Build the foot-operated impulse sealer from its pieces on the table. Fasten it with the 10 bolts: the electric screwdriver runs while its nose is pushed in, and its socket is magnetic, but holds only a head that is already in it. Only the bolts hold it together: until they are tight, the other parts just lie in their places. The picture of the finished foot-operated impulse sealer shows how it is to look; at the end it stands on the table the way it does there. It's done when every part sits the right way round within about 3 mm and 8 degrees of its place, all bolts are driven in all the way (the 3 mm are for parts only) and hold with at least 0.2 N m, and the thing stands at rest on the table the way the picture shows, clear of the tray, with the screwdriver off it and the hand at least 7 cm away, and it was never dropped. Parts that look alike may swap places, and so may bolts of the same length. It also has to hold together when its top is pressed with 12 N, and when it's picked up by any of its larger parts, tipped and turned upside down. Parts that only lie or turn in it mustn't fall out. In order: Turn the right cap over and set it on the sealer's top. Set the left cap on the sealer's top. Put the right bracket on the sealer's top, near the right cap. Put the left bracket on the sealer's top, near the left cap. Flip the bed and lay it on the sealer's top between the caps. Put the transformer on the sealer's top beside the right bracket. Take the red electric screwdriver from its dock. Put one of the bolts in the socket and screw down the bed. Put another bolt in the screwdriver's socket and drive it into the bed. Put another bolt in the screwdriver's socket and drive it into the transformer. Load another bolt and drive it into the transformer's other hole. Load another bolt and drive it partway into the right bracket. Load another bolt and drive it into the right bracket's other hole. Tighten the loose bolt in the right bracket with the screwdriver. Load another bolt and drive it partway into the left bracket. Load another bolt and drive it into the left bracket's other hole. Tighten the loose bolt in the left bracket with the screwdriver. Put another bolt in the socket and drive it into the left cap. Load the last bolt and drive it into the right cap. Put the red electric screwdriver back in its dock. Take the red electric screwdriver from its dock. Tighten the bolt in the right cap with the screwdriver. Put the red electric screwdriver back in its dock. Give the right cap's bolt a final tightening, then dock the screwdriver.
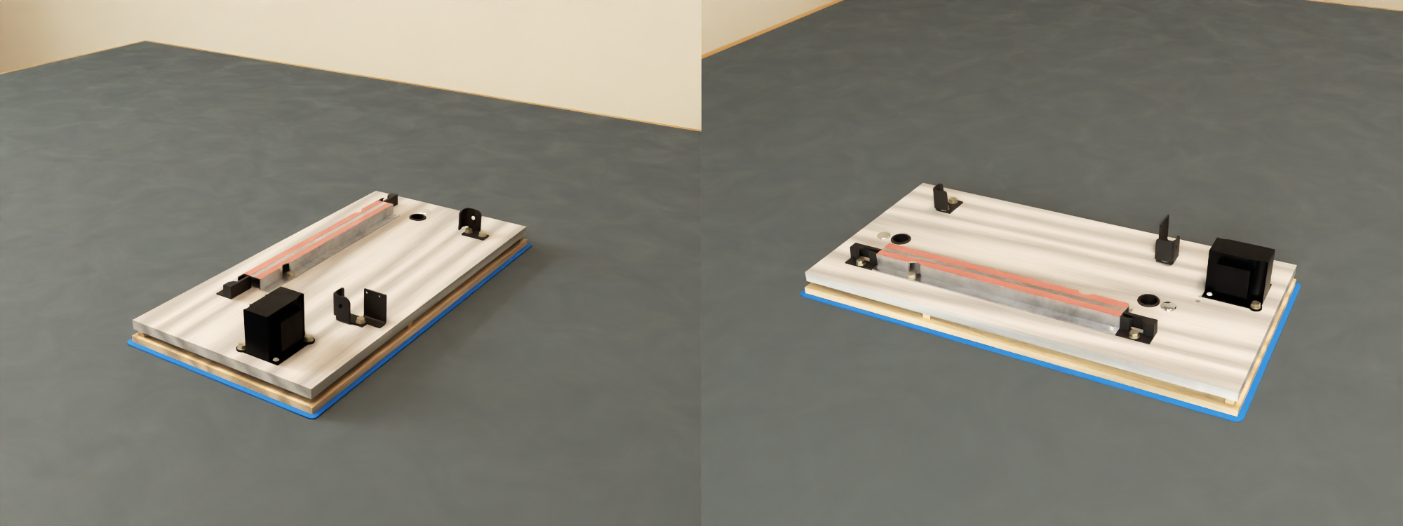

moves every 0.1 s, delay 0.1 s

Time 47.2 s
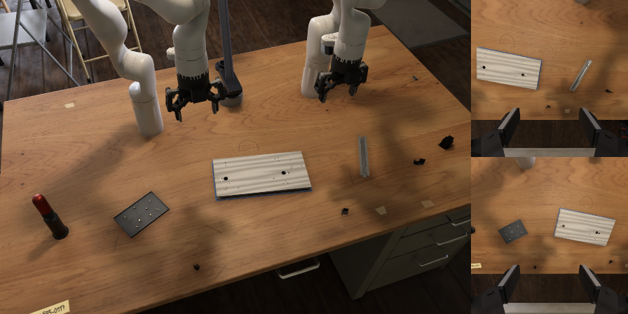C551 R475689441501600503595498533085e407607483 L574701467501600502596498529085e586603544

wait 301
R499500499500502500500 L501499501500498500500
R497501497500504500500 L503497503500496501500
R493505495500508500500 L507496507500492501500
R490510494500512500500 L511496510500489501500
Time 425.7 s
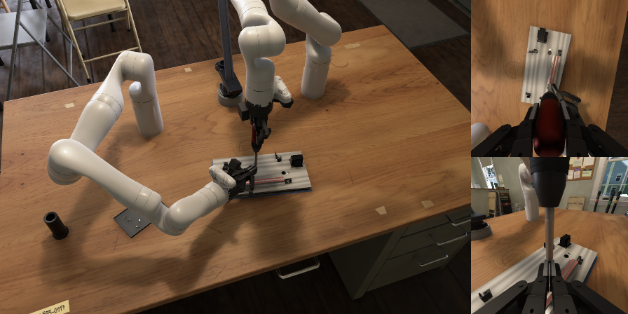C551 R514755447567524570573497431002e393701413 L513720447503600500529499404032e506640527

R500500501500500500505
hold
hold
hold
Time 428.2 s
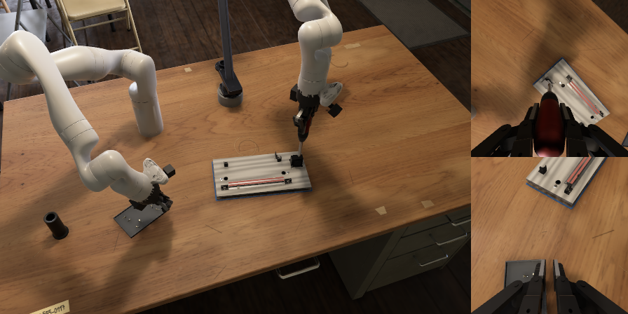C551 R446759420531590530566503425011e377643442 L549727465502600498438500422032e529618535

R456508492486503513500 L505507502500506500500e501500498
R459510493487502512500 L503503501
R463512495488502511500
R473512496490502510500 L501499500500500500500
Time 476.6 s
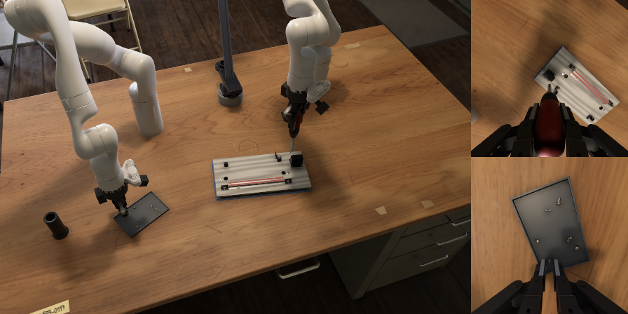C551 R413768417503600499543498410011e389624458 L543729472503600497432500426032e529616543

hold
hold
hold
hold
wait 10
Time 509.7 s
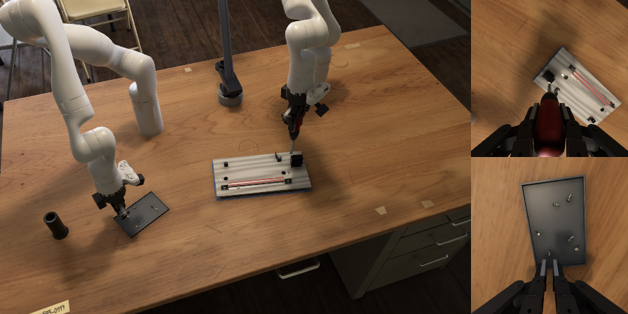C551 R412769415503600500561498421008e385626457 L543731471503600496432499427032e529616542

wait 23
R499501500
R499503500
R500506500
R501508500
R501509500
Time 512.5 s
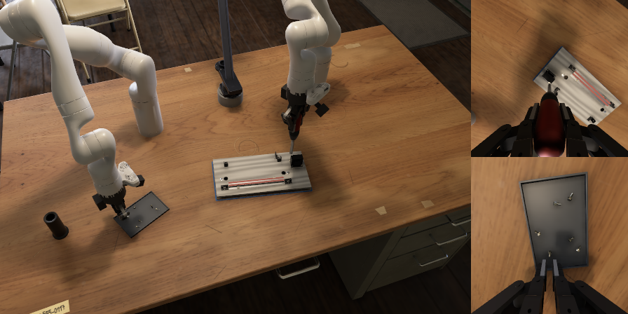C551 R412771415503600500561498421008e385627456 L543731471503600496432499427032e529616542

R500509501500501500500
R500507501
R500505501
hold
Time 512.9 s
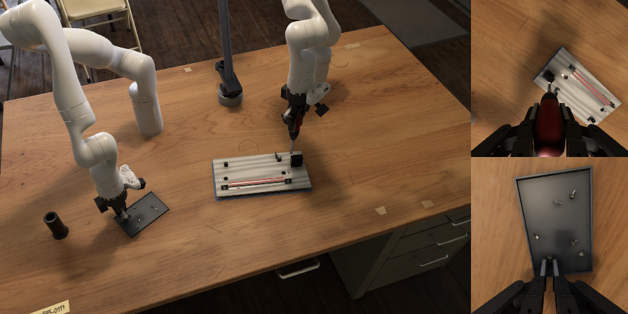C551 R412774415503600500561498420008e386628453 L543731471503600496432499427032e529616542

R500501500
R500501500500500500495
hold
hold
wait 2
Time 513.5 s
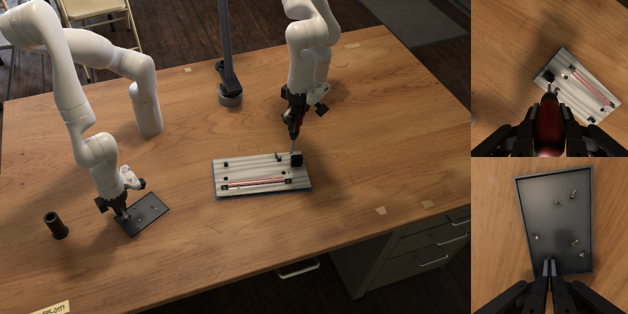C551 R412774415503600500561498420002e386629453 L543731471503600496432499427032e529616542

hold
hold
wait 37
R500500500 L499496500
R501498500 L498491499500501500500
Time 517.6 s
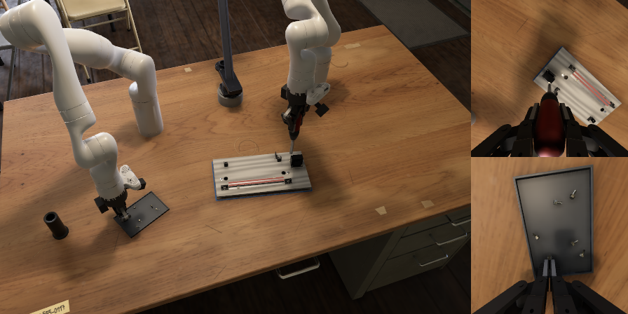C551 R412774415503600500561498420002e386629453 L543731471503600496432499427032e529616542

R503493501501500499500 L494484496500503500500
R507485501503500498500 L489478493500504500500
R514480503506500496500 L482474488500505500500
R523478505510499494500 L477473483501507500500
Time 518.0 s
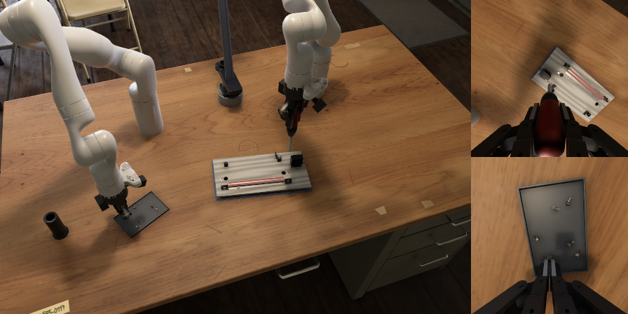C551 R415770416505600502561499420002e385628454 L539724469503600496429499430032e530615544

R533480509513499491500 L472476480501507500500e489508489
R540482513514499489500 L468481479500507500500
R545485514515499488500 L466488479500507500500
R548487513515499488500 L468493478500507501500
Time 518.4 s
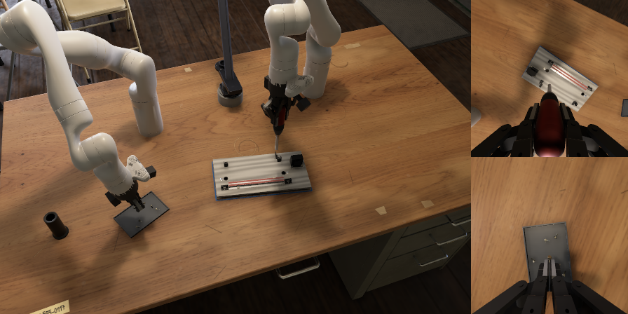C551 R429761420518596519562504422002e381630453 L527715462503600496422500438032e526618540

R549491514515499487500 L472498481500506501500
R550494516514499487500 L477500484500505501500
R549496516513500486500 L482502487500503500500
R549495516512501486500 L486502489499502500500e491509492
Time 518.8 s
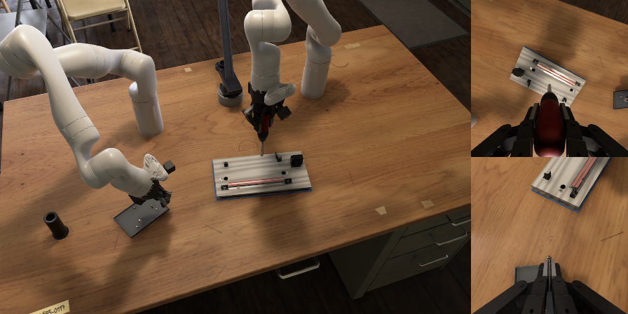C551 R450757426534586538564508424002e380640444 L515714454502600497417500445032e522623533

R548496515512501485500 L489502493499502501500
R549497515512501485500 L494500495
R547498515511502485500 L497499498500501500500
R546499516510503484500
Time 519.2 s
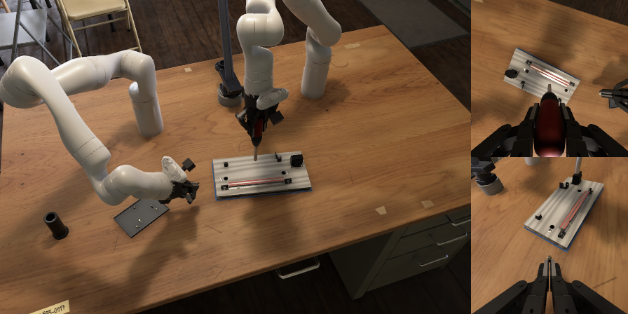C551 R471756432551569551565508424002e379654434 L511715452502600496416499446032e519626531

R547499517509504484500 L499499500
R546499518509504484500
R546499518508505485500
R545500517507506485500
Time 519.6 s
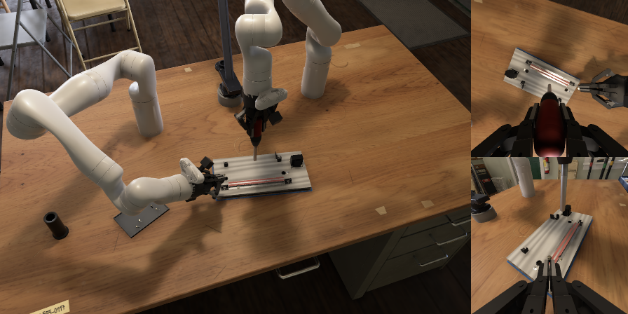C551 R491755440567549556562503422002e377671425 L511715452502600496415500447032e519626530

R541500517505506487500
R534501515504506488500
R527501512504505491500
R520501509503504493500
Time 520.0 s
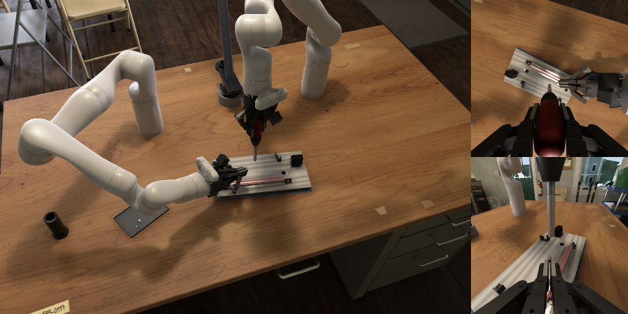C551 R508755446579531553556498417002e377690420 L511715452502600496415500447032e519626530

R514501506501503495500
R509501503501503497500
R504500501
hold
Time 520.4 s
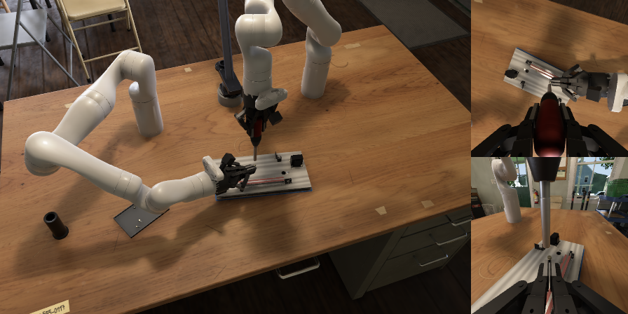C551 R513755448583525551553497415002e377700419 L511715452502600496415500447032e519626530

hold
hold
hold
R500500500
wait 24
L501502499
L502505498
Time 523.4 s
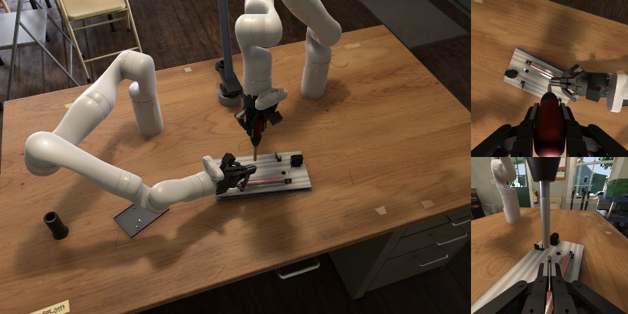C551 R513755448583525550553497415002e377700419 L511715452502600496415500447032e519626530

L502508498
L501508498500500501500
L500507499
L500504499
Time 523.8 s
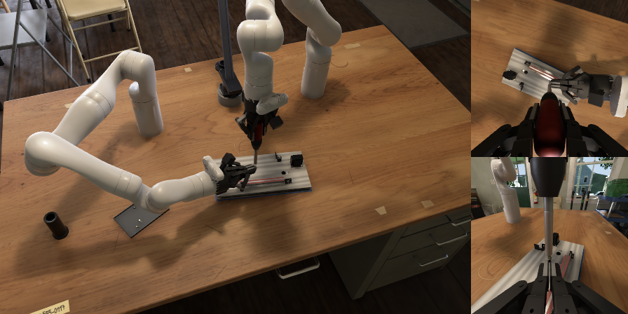C551 R513755448583525550553497415002e377700419 L512719451501600496415499447032e519627529

L500501499
L500500499
L501500500
L501500502
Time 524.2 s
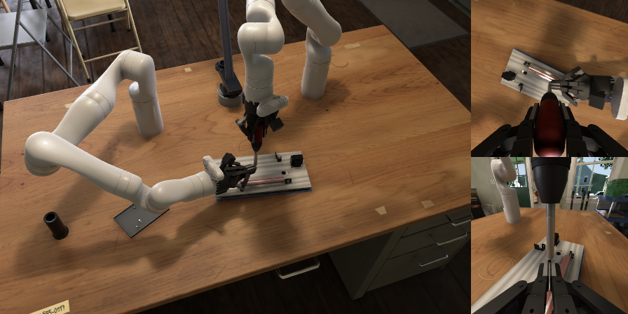C551 R513755448583525550553497415002e377700419 L512719450501600496415499447032e519627529

L500500502
L498500501
L498500500
L498500499
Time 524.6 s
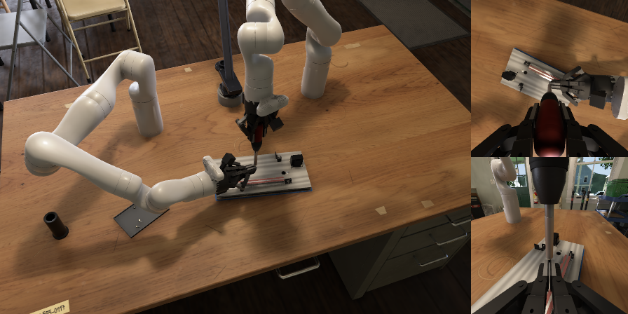C551 R513755448583525550553497415002e377700419 L512720451501600496415499447032e519627529

L500500498
L501500499
L502500500
R500499501500500499500 L501500501500499500500
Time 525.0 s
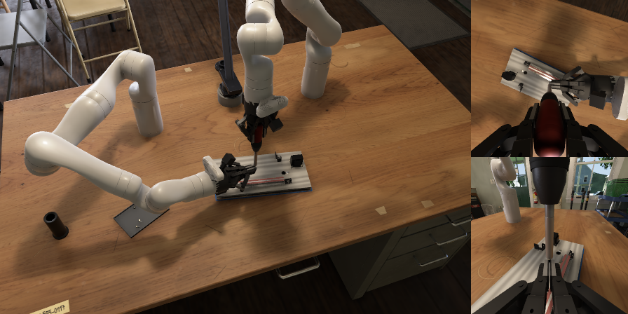C551 R513755448583525550553497415002e377700419 L512720450501600496415499447032e518627529

L500500501500495500500
R500499500 L499500500500490499500
L500500500500486499500
L500501500500483500500e491507501
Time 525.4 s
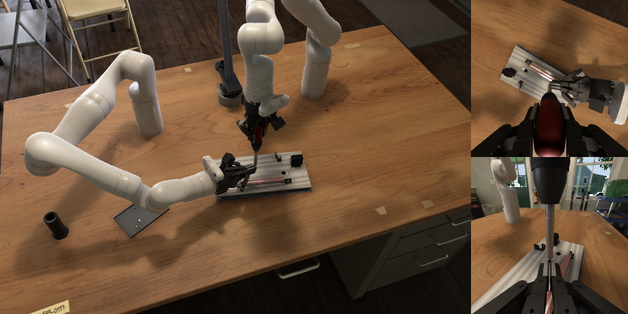C551 R513755448583525550552497415002e376701419 L512720450502600497421499439032e518627529

L501500499499481500500
L500500499500481500500
L499500500500481499500
L500501500500481500500
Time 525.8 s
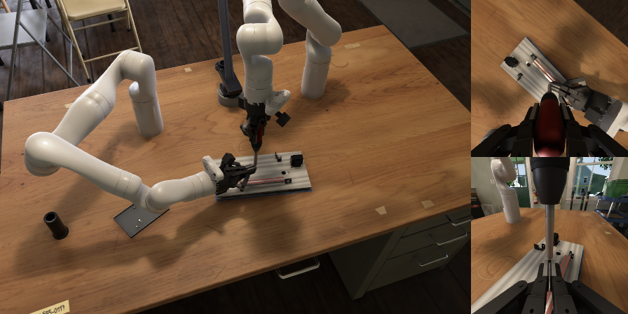C551 R513755448583524550552497415002e377701419 L512720449503600497441499419032e515630529

L500501500500481500500
L500500500499481500500
L500499500499481500500
L500500500500481500500
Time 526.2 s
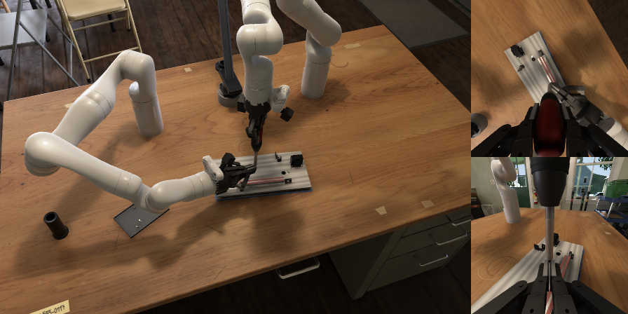C551 R513755448583524550552497415002e376701419 L512720449504600497467499406032e513632529

L500499499500481500500e492508498
L500499499500481500500
L500499500500481500500
L500499500499481500500
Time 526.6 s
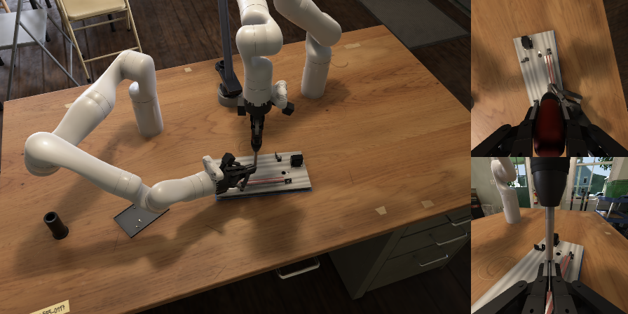C551 R513755448583524550552497415002e376701419 L512720448504600499495499400032e510635528

L500499500499481500500
L499500499500481500500
L500500499500481500500
L500500500499483500500
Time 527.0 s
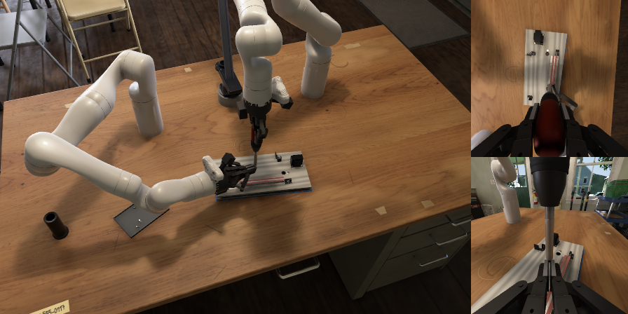C551 R513755448583524550552497415002e376701419 L513720447505600500523499403032e508637528

L500499500499493500500
L500500500500503500500
L500500500500505500500
hold
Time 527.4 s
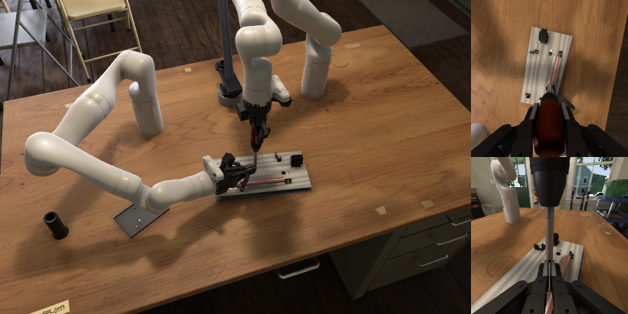C551 R513755448583524550552497415002e377701419 L513720447505600501530499405032e507638527

hold
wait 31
R500500500500500500514
R500500500500500500505
hold
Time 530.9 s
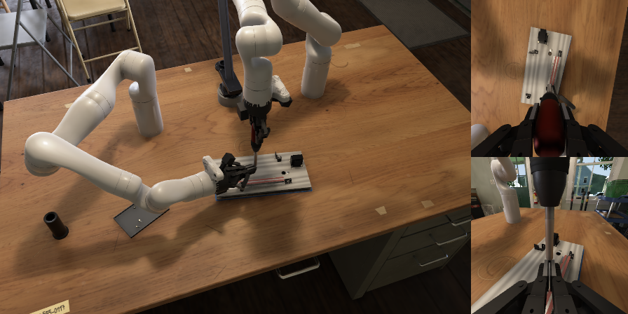C551 R513755448583524550552497415002e377701419 L513720447505600500530499404032e507638528

hold
hold
hold
hold
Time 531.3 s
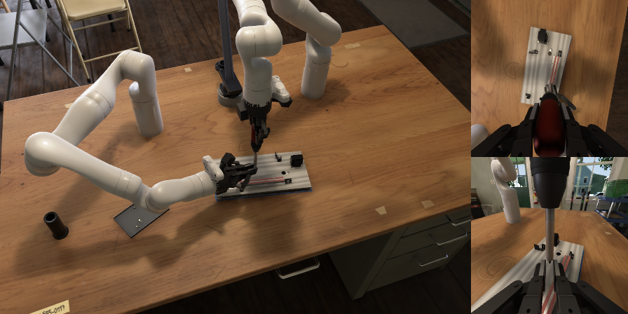C551 R513755448583524550552497415011e377701419 L513720447505600500530499404032e507638528

L500498500
R498500498 L500497500500501500500
R493501495 L501495500
R487501490499500500500 L502493502500503500500e501498503
R481502487498499500500 L504490505500507500500
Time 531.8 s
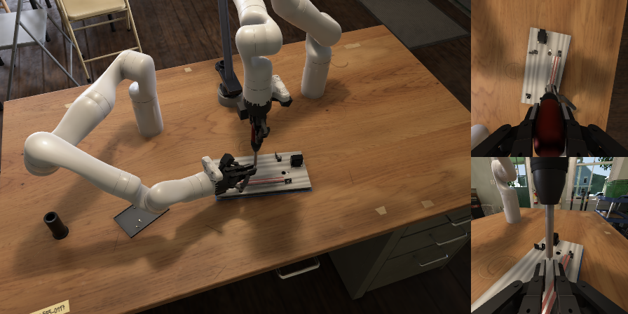C551 R512755447583524550552497415011e376701420 L513719447505600500529499404032e507637528

R477501485496498501500 L506490509500511500500
R476501485492498501500 L510493512500514500500
R477499488488497501500 L512497515500516500500
R477499490485495502500 L514501518500518500500
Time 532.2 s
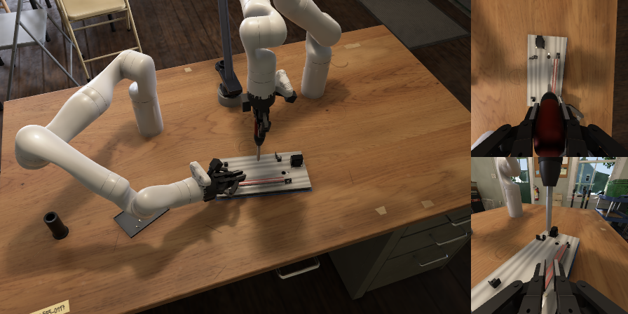C551 R503756441582528550554492416011e370697423 L516716451505600499514499401032e510633532

R477498492483494503500 L514505520500519500500
R477499492483493503500 L516507519500519500500e509486517
R477500493483493503500 L515508517500518500500
R477501494483492503500 L515509516500518500500
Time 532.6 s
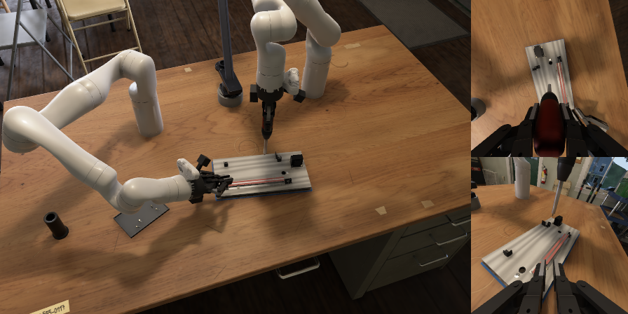C551 R493755438577543548561475425011e366684427 L521718459504600498486499401032e514626539

R477501494483492503500 L514510516500518500500
R477500495483491503500 L513512515500519500500
R476500495484491504500 L511513514500519499500
R477500495484490504500 L511514513500518499500
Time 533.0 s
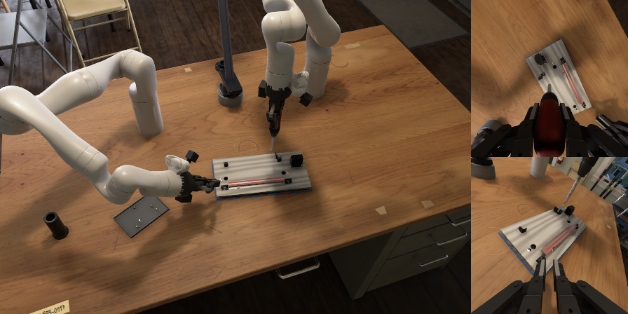C551 R482756435569558543570460441011e364673433 L527723467503600497459499409032e520621544

R477501495485490504500 L509514513500516500500
R476501495485490504500 L508513510499514500500
R476501495485489505500 L505510508499512500500e504497504
R477501495486488505500 L503506505500508500500
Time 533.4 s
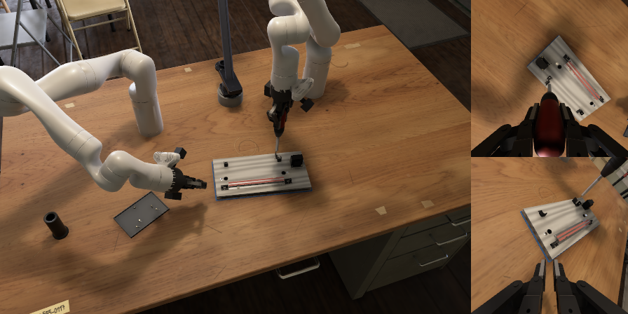C551 R472756434559571538580453462011e363663438 L531730473502600496438499421032e525617546

R477501496486488505500 L502503503500504500500
R476502496486488506500
R477502497487488506500
R477503497488487506500 L500499500
